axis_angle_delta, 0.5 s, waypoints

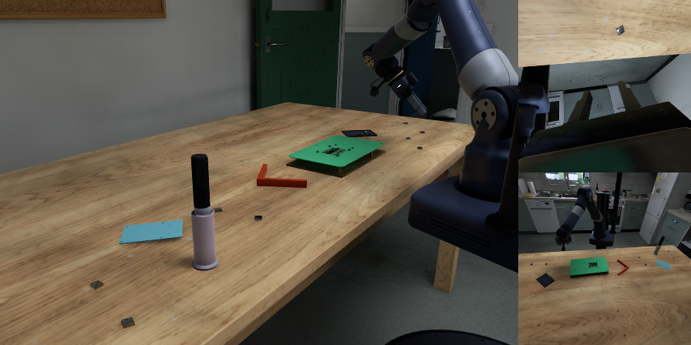R 449 -249 144, -54 -39 -74, 59 -81 0, 50. Base. Camera -411 949 417, 78 -53 -33, -56 -83 -1

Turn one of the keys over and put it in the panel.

position: 4.0 -4.6 -10.4; rotation: -0.56 0.61 0.56 21.7
